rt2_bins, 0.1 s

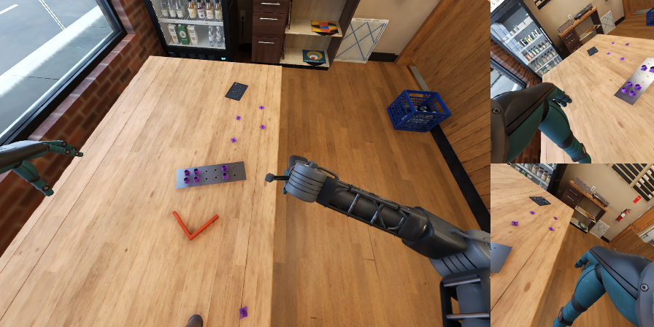R 500 -110 143, 1 0 -100, 99 -17 1, 72, tips 15 -12 123, 15 106 124, 6 43 75, -10 40 66. L 359 526 285, 0 0 -100, -100 0 0, 96, tips 15 12 123, 21 -106 124, 4 -106 125, -13 -107 122. Base. Head 8 61. Camera 225 9 692, 48 7 -87, 14 -99 0

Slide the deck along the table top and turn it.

0 131 143 126 128 128 135 65 128 128 128 128 128 128 128 128 128 128 128 128 128 128 128 128 128 128 0 128 128 128 128 128 128 128 128 128 128 128 128 128 128 128 128 128
